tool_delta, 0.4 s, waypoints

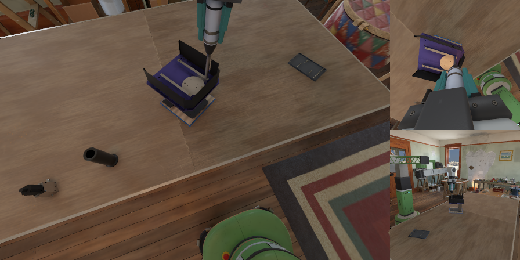R 39 222 329, -1 100 0, 98 1 -20, 36. Base. Head -20 68. Camera 510, 0 93 37, 100 0 0

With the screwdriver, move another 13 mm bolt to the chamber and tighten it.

R498488470499500498465 B500500500 E499500
